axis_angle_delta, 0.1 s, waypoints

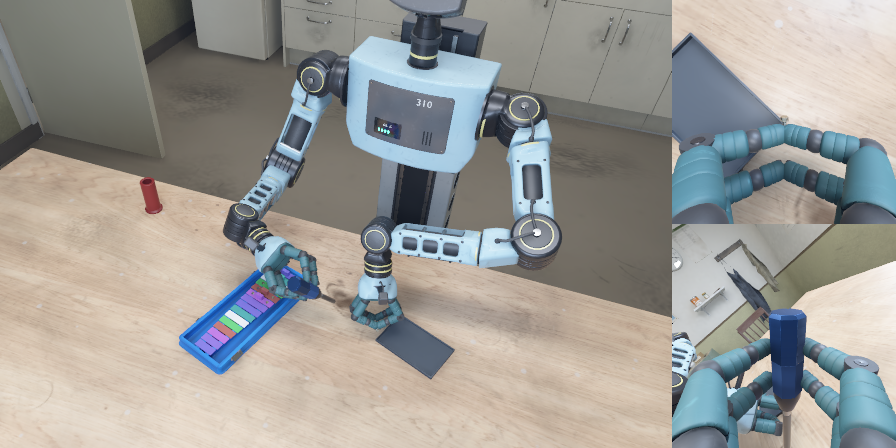R 517 -56 180, 39 92 -9, 71 -36 -61, 20, tips 19 -17 128, 19 19 131, -19 20 130, -19 -17 129. L 437 79 26, 35 18 -92, 46 -89 0, 0, tips 19 5 108, 19 -5 108, -19 -5 109, -19 5 109. Base. Camera 1144 276 987, -68 -29 -67, -42 91 3

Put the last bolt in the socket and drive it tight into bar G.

right position: 4.4 3.7 -0.9; rotation: 0.18 0.88 -0.44 14.2; gripper: 0.6; thumb: 0.0 2.1 -1.0; index: 0.0 -3.8 -2.3; middle: 0.0 -3.8 -2.2; ring: 0.0 3.4 -2.0
left position: -0.6 -0.6 -0.2; rotation: 0.03 -0.16 -0.99 28.1; thumb: 0.0 -0.4 -0.3; index: 0.0 0.7 -0.5; middle: 0.0 0.8 -0.6; ring: 0.0 -0.7 -0.5
base: 0.0 0.1 0.0
